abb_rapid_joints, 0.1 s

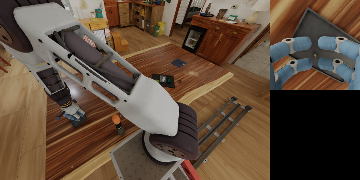R joints -34 49 105 16 28 -23, 707 338 790, -7 10 -99, 73 68 2, 8, tips 19 -12 131, 18 12 131, -18 12 131, -18 -12 130. Torso joints 427. Base. Head -34 50. Camera 268 147 1393, 53 -36 -77, -56 -83 0
MoveAbsJ [-34.5,48.5,104.8,16.4,27.7,-22.7], vmax, fine, tool0;
g_MoveTo 8.2;
Set_thumb [18.5,-12.0,130.9];
Set_index [18.4,12.1,130.5];
Set_middle [-18.4,11.7,130.8];
Set_ring [-18.4,-12.2,130.3];
Set_torso [426.5];
Set_base [0.0,0.0,0.0];
Set_head [-34.1,50.0];

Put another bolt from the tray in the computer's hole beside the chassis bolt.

MoveAbsJ [-34.4,49.4,104.6,16.7,27.1,-23.1], vmax, fine, tool0;
g_MoveTo 8.0;
Set_thumb [18.5,-11.7,130.7];
Set_index [18.4,12.4,130.6];
Set_middle [-18.4,12.0,130.9];
Set_ring [-18.4,-13.0,130.3];
Set_base [0.0,0.1,0.0];
